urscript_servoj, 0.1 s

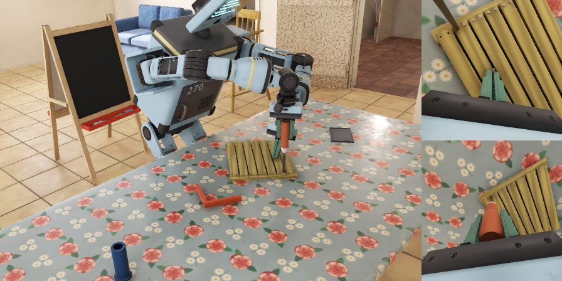R joints 135 9 -116 66 -65 77 110, 605 -66 173, 0 0 -100, -86 -50 0, 34. L joints 108 25 -100 93 -92 52 -18, 513 7 30, 4 -43 -90, -100 -9 0, 3. Torso joints 386. Base. Camera 1413 -1212 810, -66 62 -43, 70 71 -4
servoj([2.3504, 0.1650, -2.0166, 1.1510, -1.1398, 1.3361, 1.9136]) # right
rq_move(176) # right
servoj([1.8846, 0.4325, -1.7408, 1.6181, -1.6117, 0.9126, -0.3171]) # left
rq_move(249) # left
set_torso([0.386])
set_base([0.000, 0.000, 0.0000])

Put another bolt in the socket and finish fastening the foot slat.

servoj([2.3664, 0.1679, -2.0068, 1.1475, -1.1293, 1.3585, 1.9087]) # right
rq_move(255) # right
servoj([1.8833, 0.4321, -1.7434, 1.6168, -1.6156, 0.9118, -0.3139]) # left
rq_move(242) # left
